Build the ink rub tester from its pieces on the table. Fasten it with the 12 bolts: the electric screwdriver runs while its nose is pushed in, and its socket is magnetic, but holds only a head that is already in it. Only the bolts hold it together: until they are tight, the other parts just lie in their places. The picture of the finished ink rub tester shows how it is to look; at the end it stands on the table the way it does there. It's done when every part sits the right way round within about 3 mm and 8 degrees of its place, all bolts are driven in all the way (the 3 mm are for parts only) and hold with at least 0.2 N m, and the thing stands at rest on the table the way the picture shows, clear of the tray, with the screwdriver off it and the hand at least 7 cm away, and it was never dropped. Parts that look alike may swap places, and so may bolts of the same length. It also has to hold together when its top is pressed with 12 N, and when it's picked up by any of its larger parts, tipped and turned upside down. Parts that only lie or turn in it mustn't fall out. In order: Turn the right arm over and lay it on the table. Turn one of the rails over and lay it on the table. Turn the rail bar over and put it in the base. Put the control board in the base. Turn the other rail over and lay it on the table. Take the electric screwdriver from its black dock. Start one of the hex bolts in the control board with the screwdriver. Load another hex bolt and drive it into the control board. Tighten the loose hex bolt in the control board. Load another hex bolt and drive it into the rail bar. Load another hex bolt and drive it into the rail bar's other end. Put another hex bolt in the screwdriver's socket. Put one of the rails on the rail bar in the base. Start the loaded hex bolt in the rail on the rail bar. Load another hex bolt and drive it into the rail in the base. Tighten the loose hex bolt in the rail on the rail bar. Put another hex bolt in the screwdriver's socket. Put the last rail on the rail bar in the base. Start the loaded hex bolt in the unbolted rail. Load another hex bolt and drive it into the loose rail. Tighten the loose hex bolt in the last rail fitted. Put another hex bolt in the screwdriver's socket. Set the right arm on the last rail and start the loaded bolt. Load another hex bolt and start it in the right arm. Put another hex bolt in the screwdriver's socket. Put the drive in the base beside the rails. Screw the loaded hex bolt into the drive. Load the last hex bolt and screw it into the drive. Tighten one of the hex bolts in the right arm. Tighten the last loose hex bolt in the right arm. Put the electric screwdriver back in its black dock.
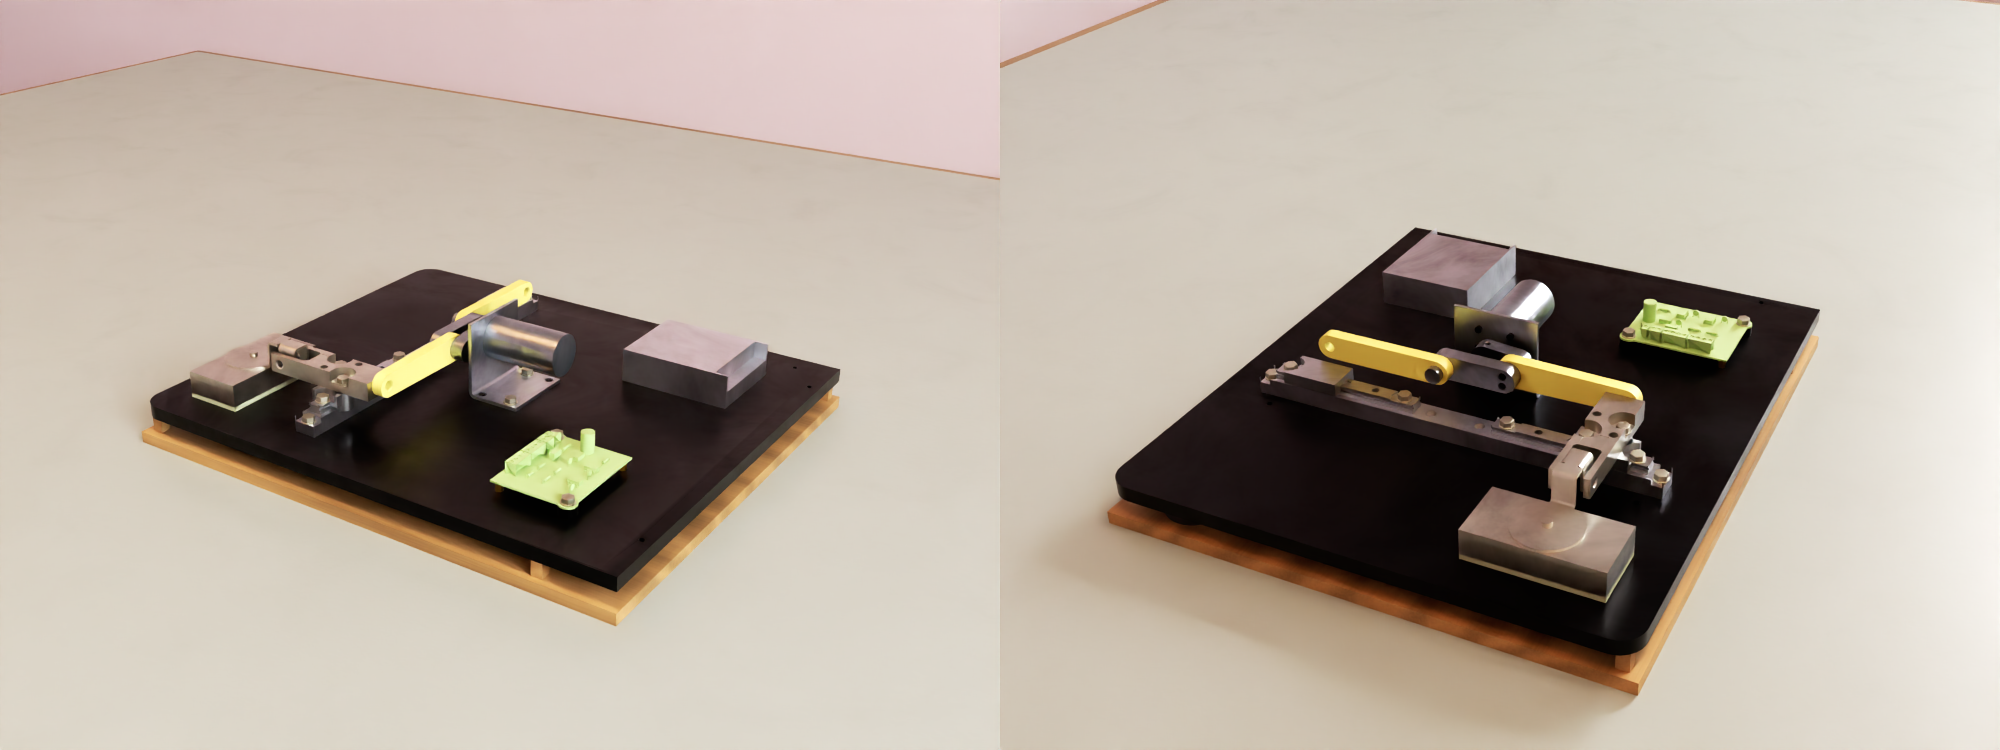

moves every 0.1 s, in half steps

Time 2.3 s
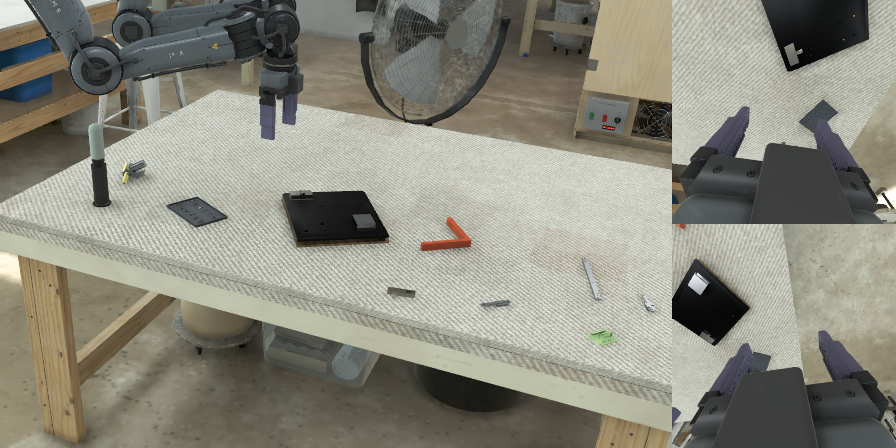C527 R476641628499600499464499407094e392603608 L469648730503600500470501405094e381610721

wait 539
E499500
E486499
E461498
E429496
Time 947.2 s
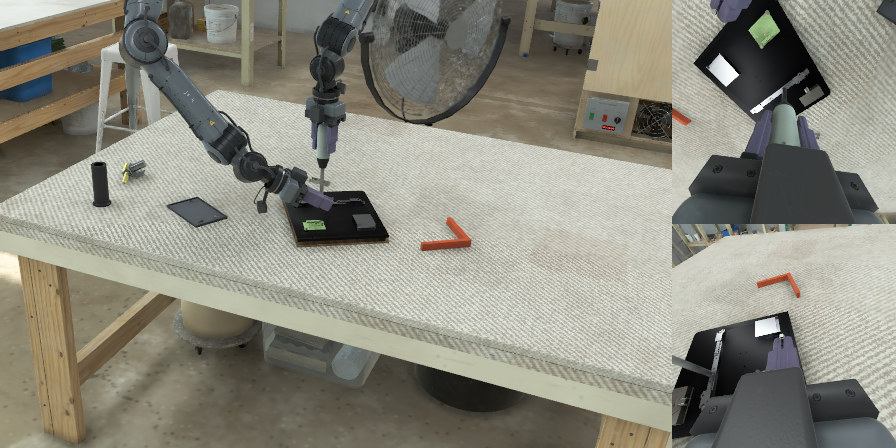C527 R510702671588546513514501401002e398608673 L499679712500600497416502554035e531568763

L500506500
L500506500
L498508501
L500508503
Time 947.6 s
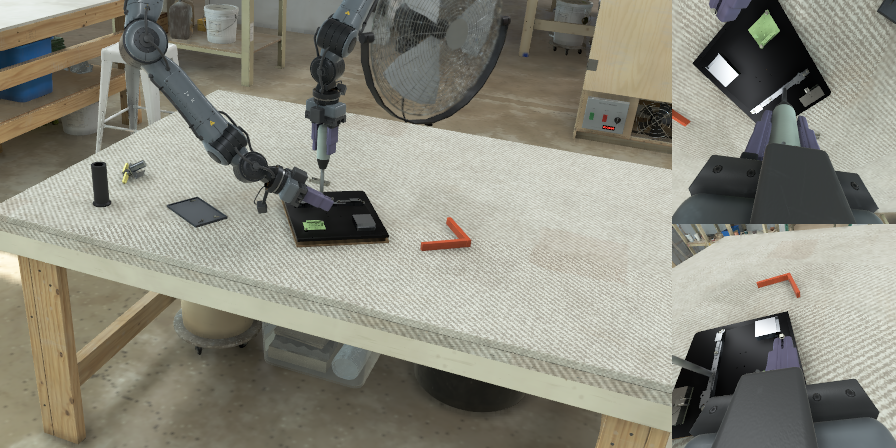C527 R510702671588546513514501401002e398608673 L499680712500600497416502554035e531569763

hold
hold
hold
hold
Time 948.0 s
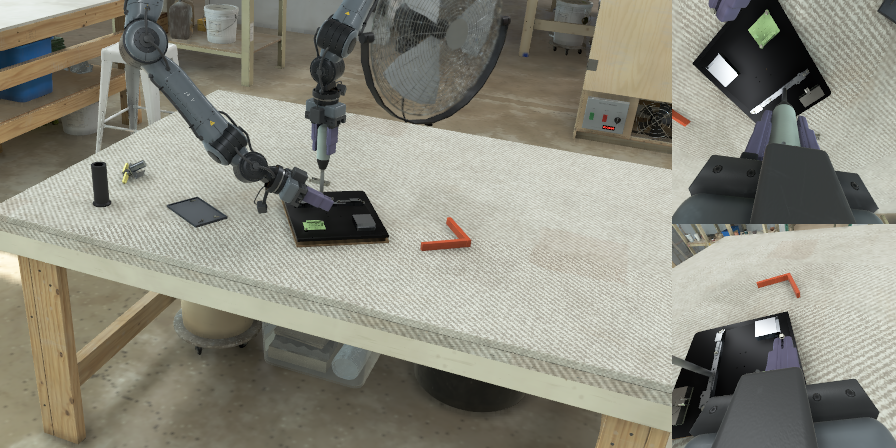C527 R510702671588546513514501401002e398608673 L499680712500600497416502554035e531569764

L500508500
hold
hold
hold
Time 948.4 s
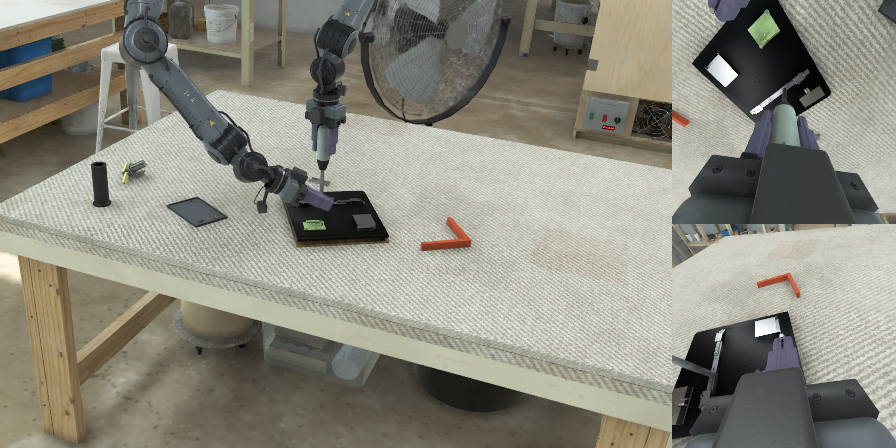C527 R510702671588546513514501401002e398608673 L499680712500600497416502554035e531569763

hold
L500506500
hold
hold
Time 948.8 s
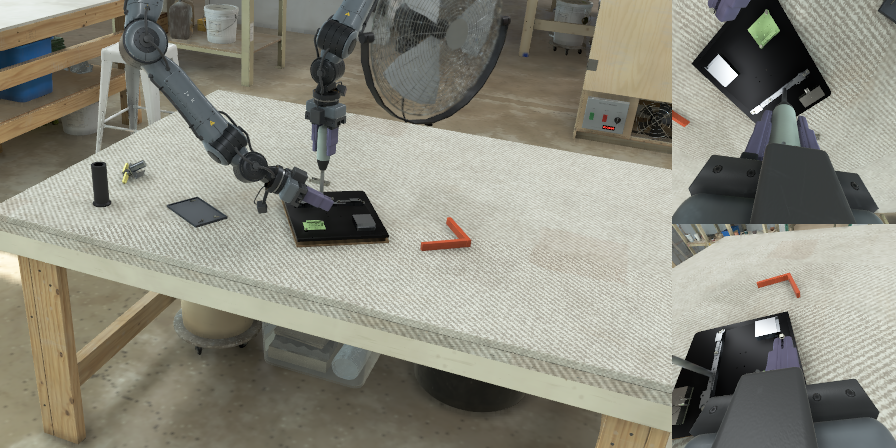C527 R510702671588546513514501401002e398608673 L499680712500600498416501554035e531569763

L498508501
hold
hold
L500508500
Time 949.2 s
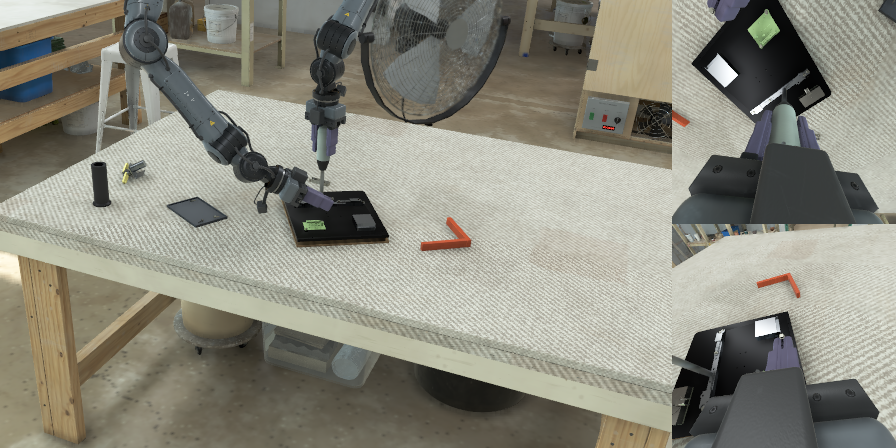C527 R510702671588546513514501401002e398608673 L499681712500600497416502554035e530569763

hold
hold
hold
hold
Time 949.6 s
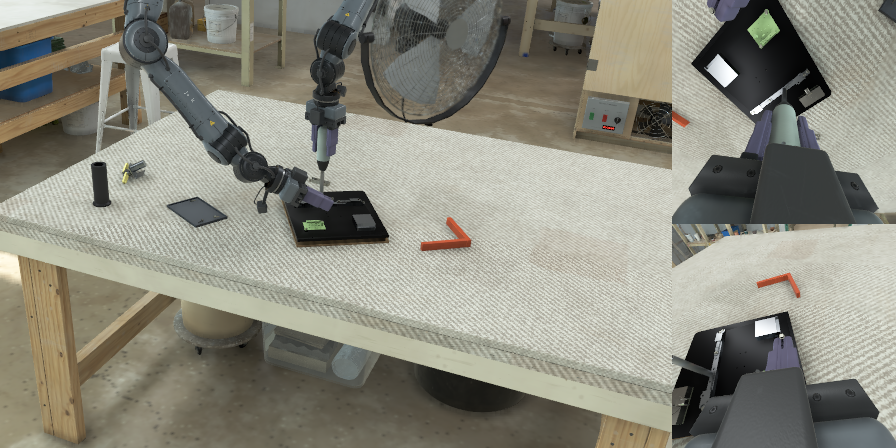C527 R510702671588546513514501401002e398608673 L499681712500600498416501554035e530569763

hold
hold
hold
hold
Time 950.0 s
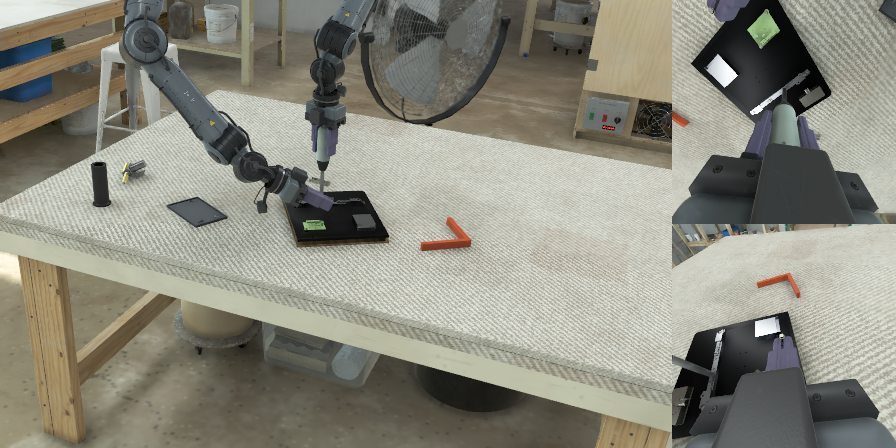C527 R510702671588546513514501401002e398608673 L499681712500600498416501554035e530569763

hold
hold
hold
L498506501
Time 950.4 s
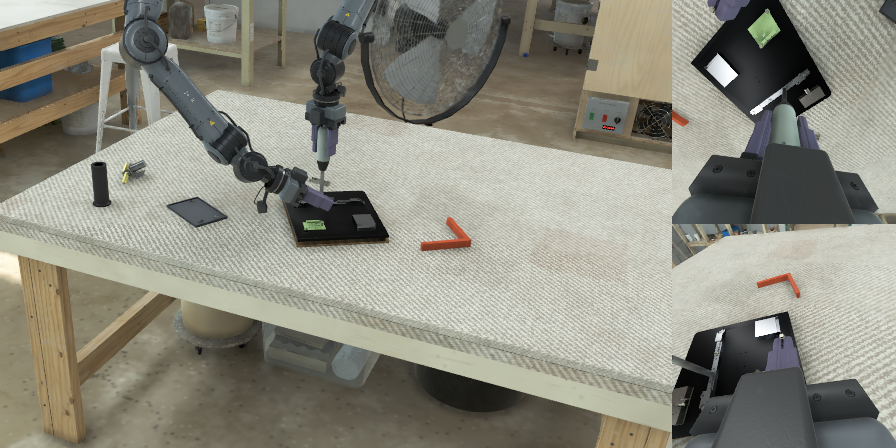C527 R510702671588546513514501401002e398608673 L499681712500600498416501554035e530569763

hold
hold
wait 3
L498500501
L500492503
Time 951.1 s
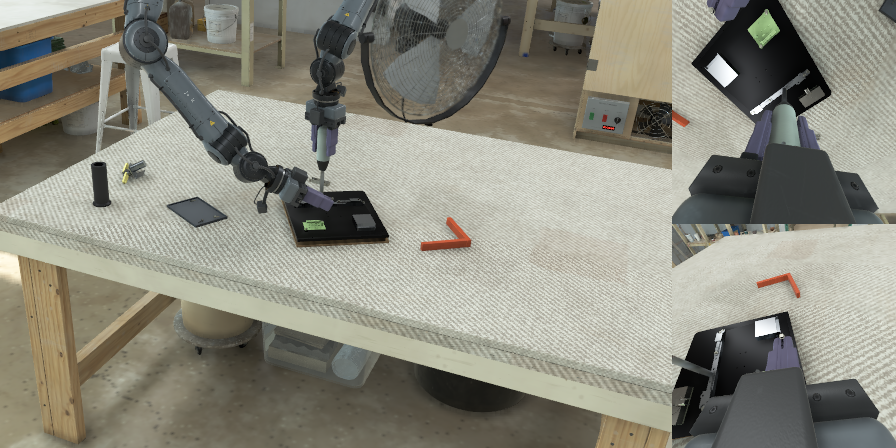C527 R510702671588546513514501401002e398608673 L499681712500600497416502554035e530569763

L500484503
L500480503
L500466500
L500456500
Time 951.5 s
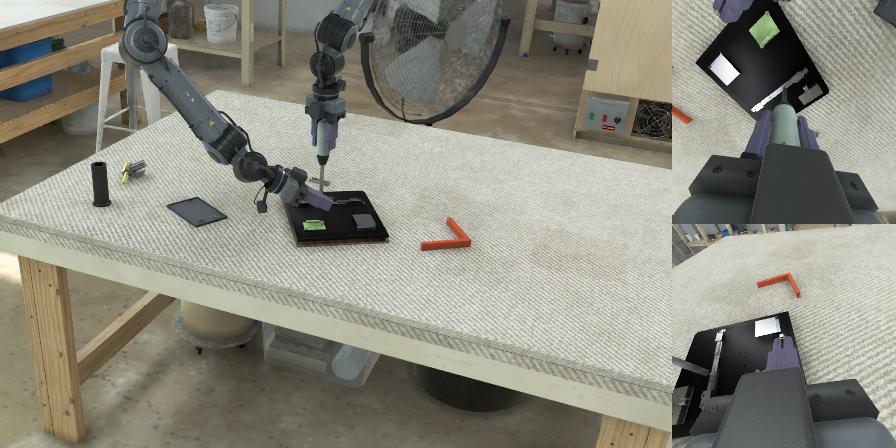C527 R510702671588546513514501401002e398608673 L498676713500600497416502554035e533567764

L500458500
L502466499e509476499
L502480499
hold
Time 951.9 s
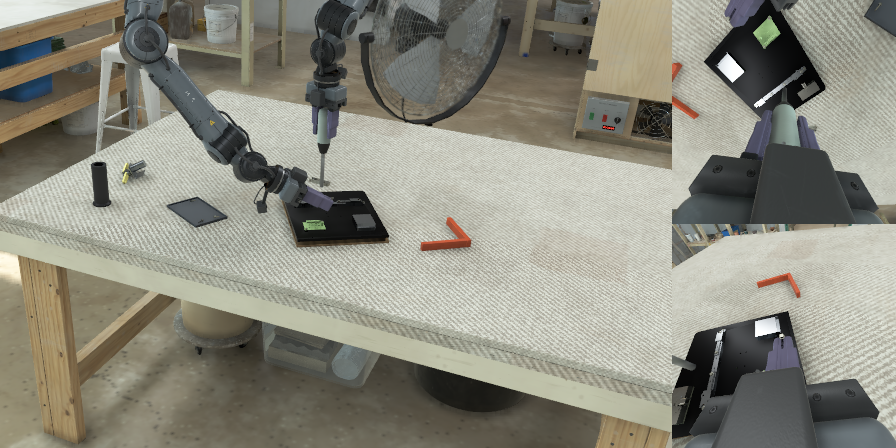C527 R510702671588546513514501401002e398608673 L499669712500600497416502554035e535562764

L500498500
hold
hold
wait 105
L497498500
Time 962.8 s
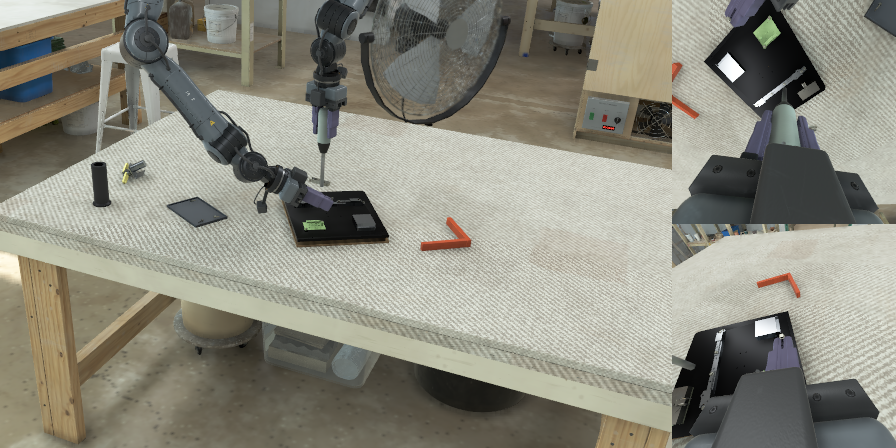C527 R510702671588546513514501401002e398608673 L499669712500600497416502554035e535562764

L490498497
L479498495
L465498493
L457500492
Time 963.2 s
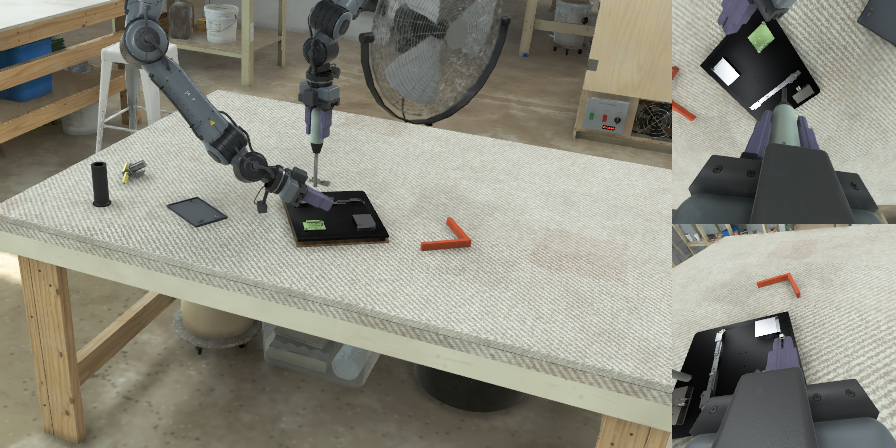C527 R510702671588546513514501401002e398608673 L493669711500600497416502554035e533563763

L453498490
L457496489
L470498492
L483500497
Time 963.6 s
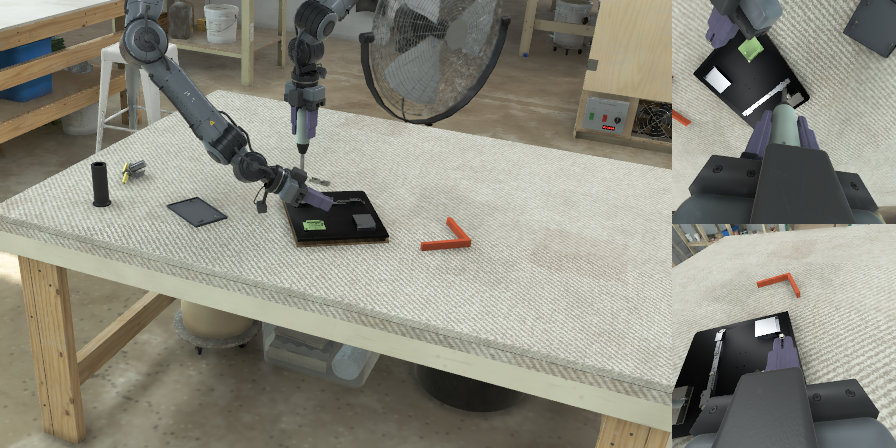C527 R510702671588546513514501401002e398608673 L485669710500600497416502554035e528565759

L493500500498502501500
hold
hold
hold
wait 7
